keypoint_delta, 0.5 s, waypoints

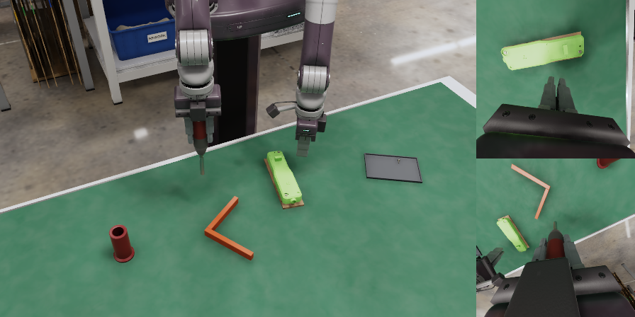R -78 690 789, 0 100 1, -100 0 -7, 32. L 176 832 897, -1 100 0, 14 0 99, 9. Base. Camera 1682, 1 69 72, 100 -1 0

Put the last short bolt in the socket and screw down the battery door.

R500499500490500499510500501 L608507491519500495481500504 B500500500
